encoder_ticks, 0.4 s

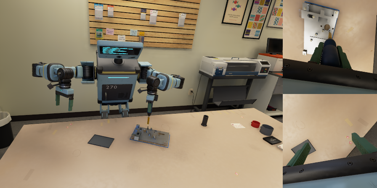R joints 145 71 -102 117 93 -97 90, 454 -382 232, 12 -12 -98, -71 -70 0, 110. L joints 119 41 -78 107 -87 100 127, 489 182 192, 0 -1 -100, -87 49 0, 34. Torso joints 370. Base. Camera 1467 -184 731, -89 27 -38, 26 96 7
3699,2854,885,3385,3102,947,3077,110,3397,2514,1157,3268,1058,3190,3491,34,370,0,0,2048

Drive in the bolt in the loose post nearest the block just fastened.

3699,2855,885,3385,3102,947,3077,110,3390,2517,1154,3269,1050,3184,3488,0,371,0,0,2048
